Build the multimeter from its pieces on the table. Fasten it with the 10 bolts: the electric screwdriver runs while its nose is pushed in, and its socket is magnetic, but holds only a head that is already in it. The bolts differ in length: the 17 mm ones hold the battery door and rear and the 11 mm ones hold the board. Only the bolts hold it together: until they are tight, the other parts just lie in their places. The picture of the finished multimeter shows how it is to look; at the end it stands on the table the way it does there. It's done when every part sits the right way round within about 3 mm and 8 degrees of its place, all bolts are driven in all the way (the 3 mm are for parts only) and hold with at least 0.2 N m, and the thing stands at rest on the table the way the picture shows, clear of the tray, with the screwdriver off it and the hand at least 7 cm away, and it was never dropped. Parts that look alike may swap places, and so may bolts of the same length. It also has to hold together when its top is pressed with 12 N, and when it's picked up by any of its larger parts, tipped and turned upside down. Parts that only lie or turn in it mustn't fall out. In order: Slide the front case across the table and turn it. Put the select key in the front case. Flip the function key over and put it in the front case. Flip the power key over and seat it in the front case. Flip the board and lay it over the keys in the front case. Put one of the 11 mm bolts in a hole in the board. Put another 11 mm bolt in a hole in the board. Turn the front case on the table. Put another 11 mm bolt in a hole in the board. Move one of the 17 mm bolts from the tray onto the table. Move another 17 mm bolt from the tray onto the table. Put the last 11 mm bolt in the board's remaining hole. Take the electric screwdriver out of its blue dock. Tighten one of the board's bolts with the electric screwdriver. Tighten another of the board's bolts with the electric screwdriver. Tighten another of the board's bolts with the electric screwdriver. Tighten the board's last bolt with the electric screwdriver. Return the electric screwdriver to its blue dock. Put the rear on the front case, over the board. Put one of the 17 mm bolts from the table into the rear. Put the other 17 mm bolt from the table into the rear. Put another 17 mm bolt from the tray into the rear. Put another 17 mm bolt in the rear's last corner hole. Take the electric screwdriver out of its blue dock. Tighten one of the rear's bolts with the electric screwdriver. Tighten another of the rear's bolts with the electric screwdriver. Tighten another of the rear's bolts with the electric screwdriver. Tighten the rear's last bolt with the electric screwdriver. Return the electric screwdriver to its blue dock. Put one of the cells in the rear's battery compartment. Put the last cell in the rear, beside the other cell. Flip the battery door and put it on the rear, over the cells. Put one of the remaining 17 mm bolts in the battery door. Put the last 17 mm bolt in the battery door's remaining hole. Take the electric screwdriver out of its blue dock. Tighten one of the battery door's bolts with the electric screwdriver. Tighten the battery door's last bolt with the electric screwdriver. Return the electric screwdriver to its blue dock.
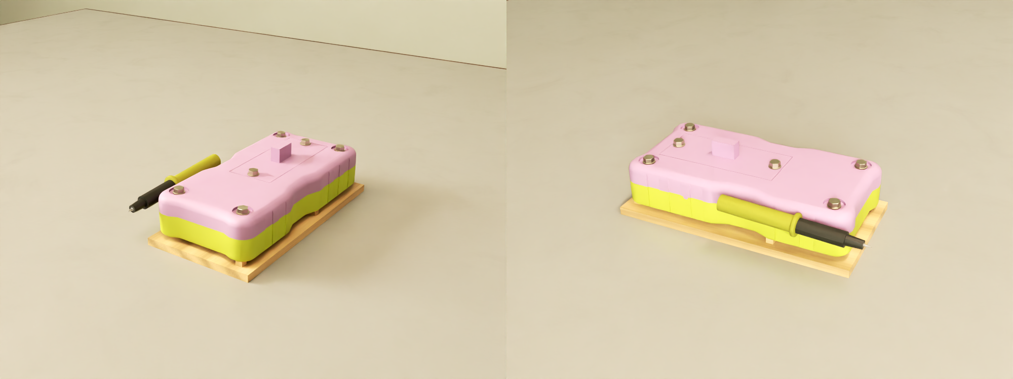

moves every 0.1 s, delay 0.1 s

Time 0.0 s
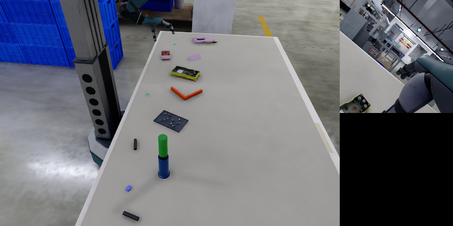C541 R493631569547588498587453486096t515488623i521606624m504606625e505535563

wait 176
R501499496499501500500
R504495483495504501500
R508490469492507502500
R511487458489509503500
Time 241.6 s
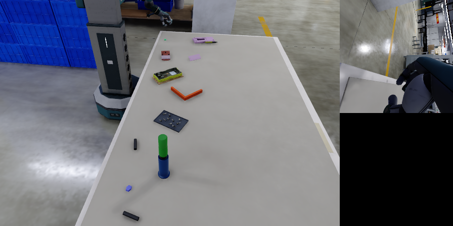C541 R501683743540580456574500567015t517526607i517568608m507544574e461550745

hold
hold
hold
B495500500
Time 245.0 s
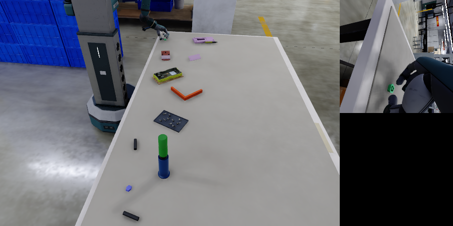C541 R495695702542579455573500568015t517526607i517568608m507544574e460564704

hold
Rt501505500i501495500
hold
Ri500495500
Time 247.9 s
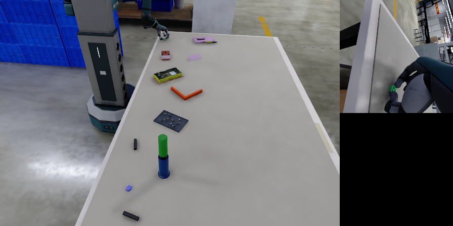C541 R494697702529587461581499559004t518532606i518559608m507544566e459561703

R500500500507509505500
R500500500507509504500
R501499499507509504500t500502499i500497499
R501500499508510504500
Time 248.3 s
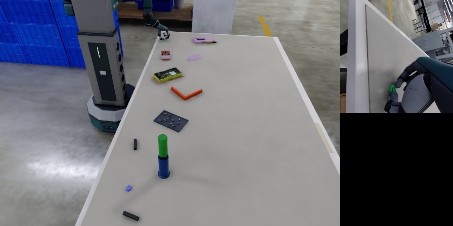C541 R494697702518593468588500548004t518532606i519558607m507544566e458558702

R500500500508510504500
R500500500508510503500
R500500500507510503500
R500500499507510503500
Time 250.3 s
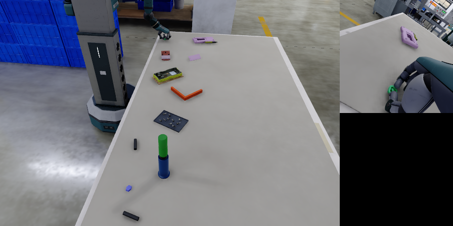C541 R493697703504599517597500477003t518533607i519557608m507544566e458558698

R500501499506509498500
R500501499504505499500
R500501500
hold
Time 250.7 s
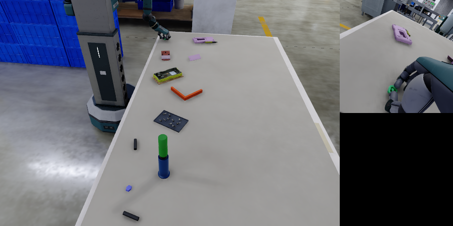C541 R493697704509596526593501464003t518533607i519557608m507544566e459559697

Ri500497498
hold
Ri500498499
Rt500501500i500499500
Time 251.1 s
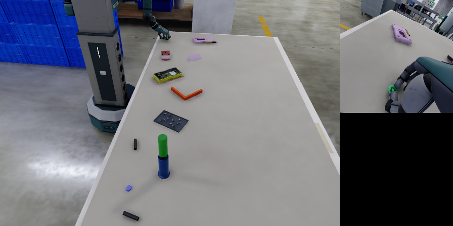C541 R493697704509596526593501464003t518533607i518557608m507544566e459559697

Rt500498500i500502500
Rt500496500i500504500
Rt500493500i500509500m500500501
Rt499494499i499509500m500500504
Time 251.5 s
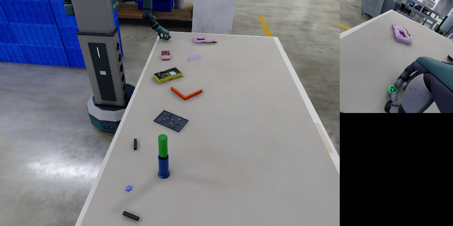C541 R493697704509596526593501464006t518531607i518559607m507544566e459559697

Rm500500506
Rt499499500m500500505
Rm499500504
Rt500501500
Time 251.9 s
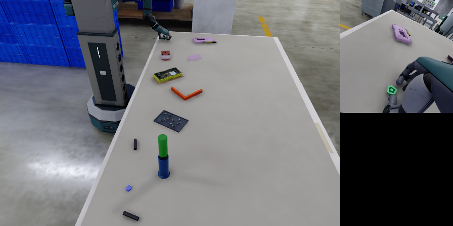C541 R493697704509596526593501464016t517525606i518568608m507543572e459559697

R500496499
R499483496498498500500
R497472493495496501500
R496469489493494502500
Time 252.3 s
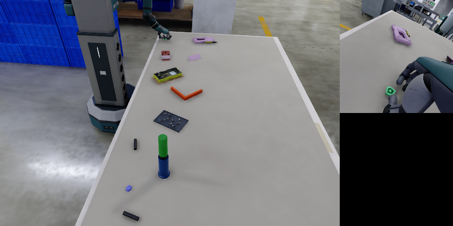C541 R493695703509596525594500465015t517526606i517568608m506543574e458556697

R497474489493494502500
R498485493496496501500
hold
hold
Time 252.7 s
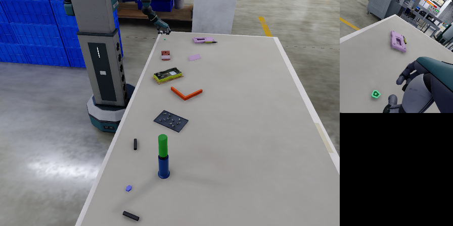C541 R492684699506598517596499472015t517526606i517568608m506543574e452545695

hold
hold
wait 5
R501505503500499500500
R502513508500498500500
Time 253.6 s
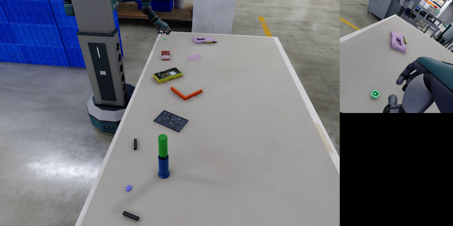C541 R492684699506598517596499472015t517526606i517568608m506543574e452545695

R503520513500496501500
R504525515500496501500
R503524513500497500500
R501520507500498500500
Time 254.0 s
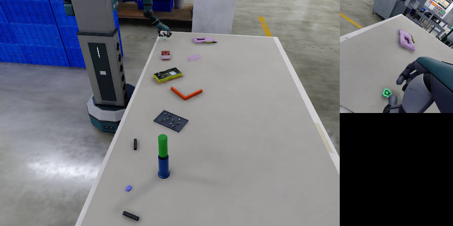C541 R493693704504598517597500477015t517526606i517568608m506543574e456552698

R500513503
hold
hold
hold
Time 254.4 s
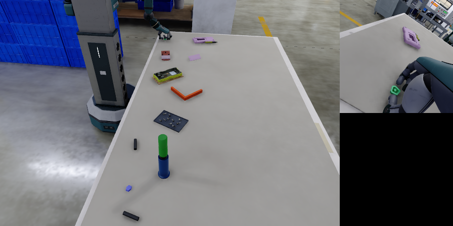C541 R493698705503598517598500478015t517526606i517568608m506543574e458558699

R500500500t500505500i500495500
hold
Ri500495500
Ri500495500
Rt500501500i500495500
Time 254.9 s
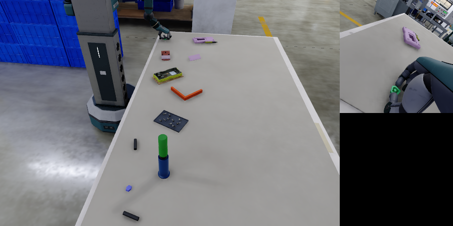C541 R493698705503598517598500478008t517530606i518563608m506543574e458558699

Rt500502500i500495500
Rt500503500i501495500
Ri500499500
Rt500501499i500498498
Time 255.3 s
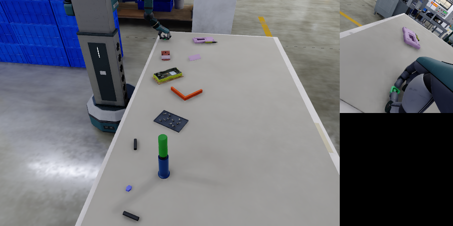C541 R493698705504598517598500478004t517532607i518559609m506543574e458558699

Ri501497498m500500497
Rt501502498i501496498
Rm500500497
Rm501500497
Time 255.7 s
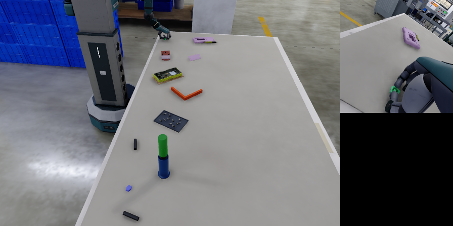C541 R493698705504598517598500478004t518532606i519558607m506543571e458558699

Rt500502499i500497499m501500497
Rm500500497
Rm500501498
hold
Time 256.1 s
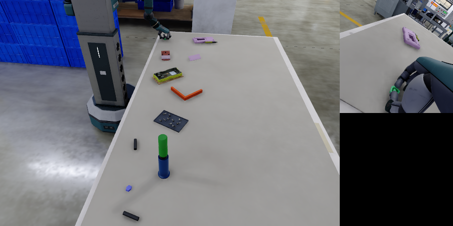C541 R493698705504598517598500478003t518533606i518558608m507544567e458558699

hold
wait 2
R500500500498497500500
R500500500496494500500
R500500500494492501500
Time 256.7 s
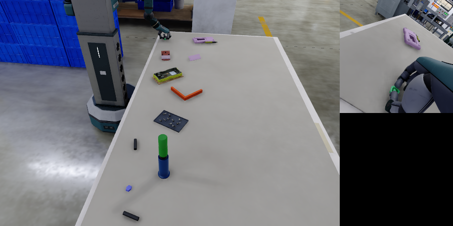C541 R493697705503599515598500481004t518533606i518559608m507544567e458558699

R500499500494492501500
R500499500494491501500
R500500500494491501500
R501499501494491500500
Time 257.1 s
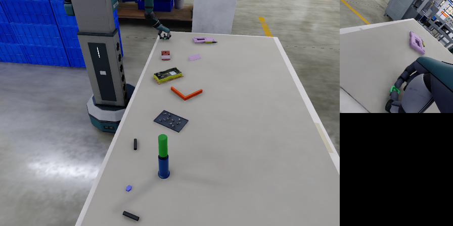C541 R493697705501600508600500491003t518533606i518559608m507544567e458557699

R501497501494492500500
R500489500496495500500
R500481500
R499475500
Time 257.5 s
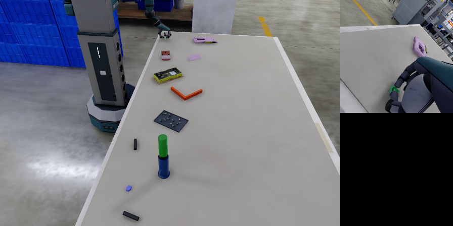C541 R493694705500600500600500502003t518533606i518559608m507544567e457555700

R500474501500500500500
R500482501
hold
hold
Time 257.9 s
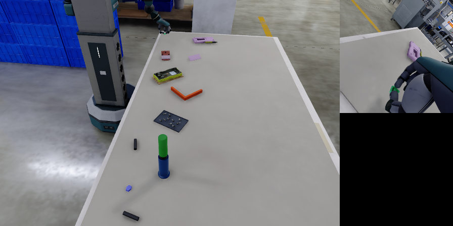C541 R493686705500600500600500503003t518533606i518559608m507544567e452546700

hold
hold
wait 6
Rt499501499
hold
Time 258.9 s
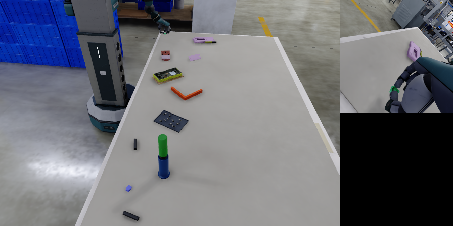C541 R493686705500600500600500503003t518533606i518559608m507544567e452546700

hold
hold
hold
hold
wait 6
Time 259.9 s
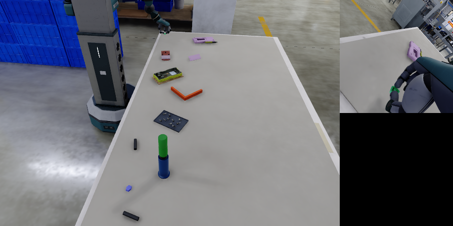C541 R493686705500600500600500503003t517533606i518559608m507544567e452546700

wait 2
R500498501
R502490506500499500500
R505483515500497500500
R511486530501494500500
R516494543501492500500
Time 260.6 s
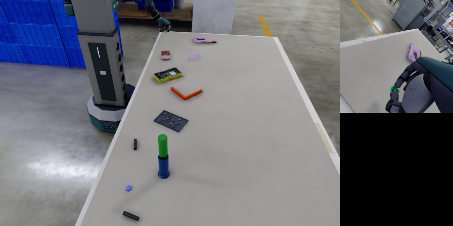C541 R494683706500600500600500504003t517533606i518559608m507544567e450543702

R519499550502491500500
R519500551502491500500
R518500551502492500500
R517500550502492500500
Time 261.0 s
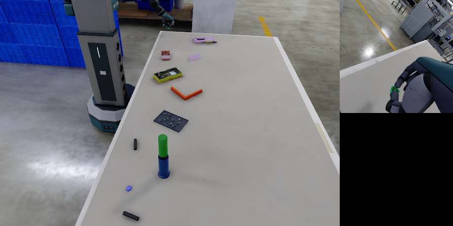C541 R502681726500600502599500516003t517533606i518559608m507544567e450544712

R517499551502493500500
R517499551502493500500
R517499551502494500500
R517499551502494500500
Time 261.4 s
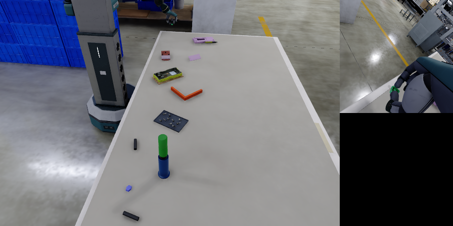C541 R509681746499600504596500527003t517533606i518559608m507544567e449548722

R517499551502494500500
R517499551502495500500
R518499551502495500500
R518500550502495500500
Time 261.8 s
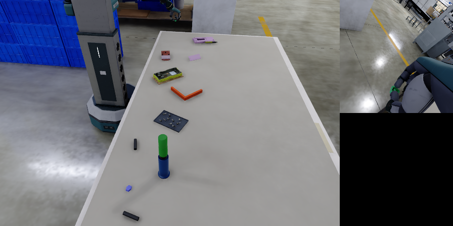C541 R516681764498600506594500534003t517533606i518559608m507544567e449554731

R518501550502496500500
R518501550502496500500
R518501550502496500500
R518500549502497500500
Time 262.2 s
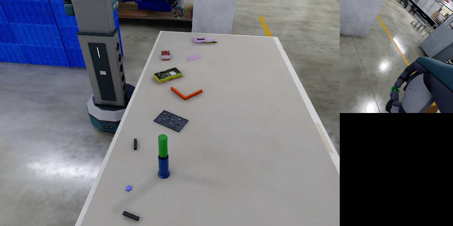C541 R525681788497600508592500540003t517533606i518559608m507544567e449564739

R517500547502497500500
R515499541
R509499525501499500500
R503500509
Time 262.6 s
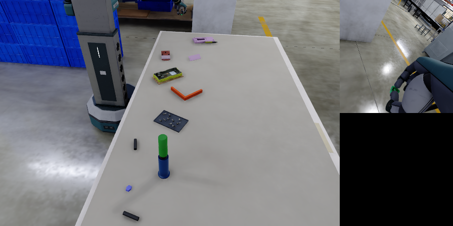C541 R531681805496600509590500544003t517533606i518558608m507544567e449579745

R500500501
hold
hold
B499500500
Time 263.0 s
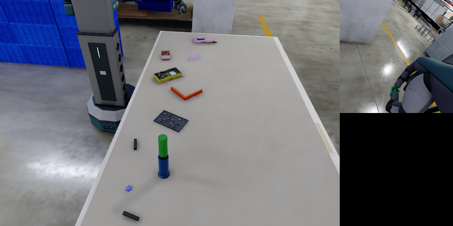C541 R533681809495599510590500544003t517533606i518558608m507544567e449582746

B495500500
B490500500
B484500500
B479500500
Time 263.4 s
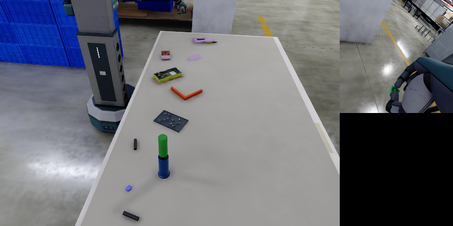C541 R533681808495599510590500544003t517533606i518558608m507544567e449582744

B474500500
B469500500
B464500500
B460500500
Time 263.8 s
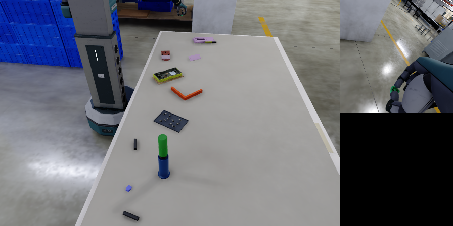C541 R531681797495599510590500544003t517533606i518558608m507544567e447582734

B455500500
B451500500
B447500500
B443500500
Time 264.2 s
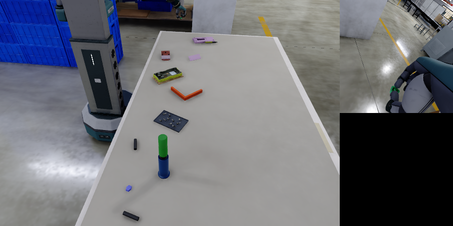C541 R528681779495599510590500544003t517533606i518558608m507544567e445582716

B439500500
B436500500
B433500500
Ri501496498 B431500500
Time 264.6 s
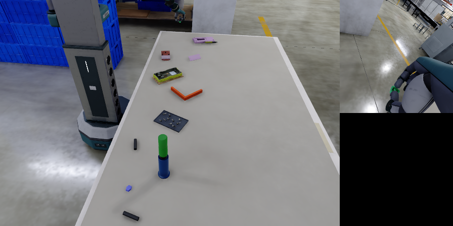C541 R525681755495599510590500544003t517533606i518558608m507544567e441582691

B428500500
B426500500
Rt500502499 B424500500
B424500500
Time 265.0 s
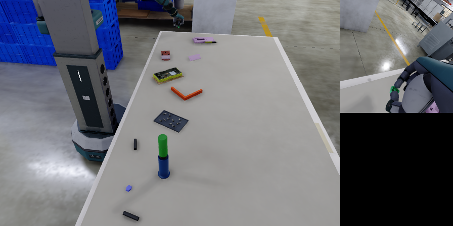C541 R521681729495599510590500544003t517533606i519558608m507544567e437582662

B422500500
B422500500
B421500500
B421500500
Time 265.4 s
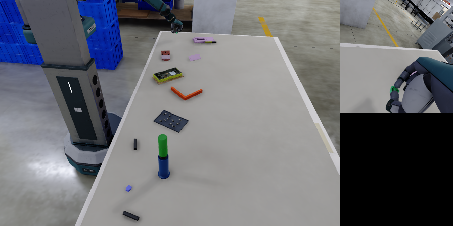C541 R516681693496599510590500544002t517534606i519558608m507544567e432582630

B422500500
B423500500
B424500500
B426500500
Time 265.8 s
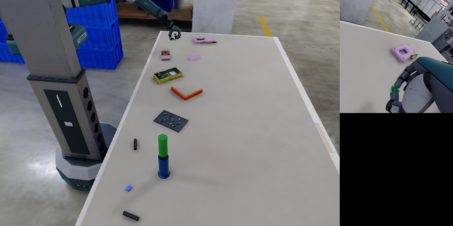C541 R511681661496599510590500544002t517534606i519558608m507544567e427582598

B428500500
B430500500
B432500500
B435500500
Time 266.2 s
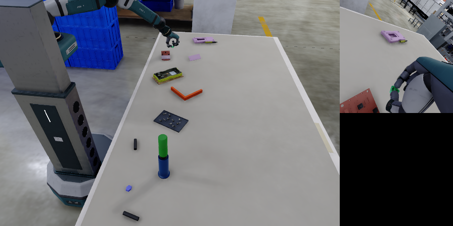C541 R506681631496599510590500544002t517534606i519558608m507544567e423582568

B438500500
B442500500
B445500500
B449500500
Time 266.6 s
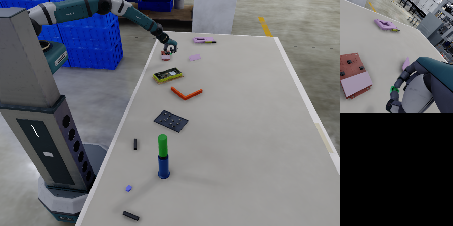C541 R502681605496599510590500544002t517534606i519558608m507544567e419582542

B454500500
B459500500
B463500500
B467500500
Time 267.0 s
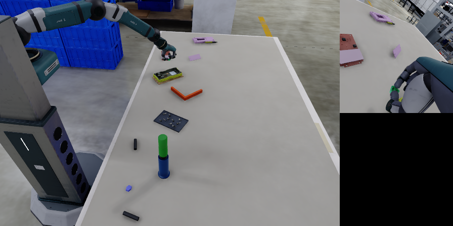C541 R500681586496599510590500544002t517534606i519558608m507544567e416582523

B472500500
B478500500
B483500500
B488500500
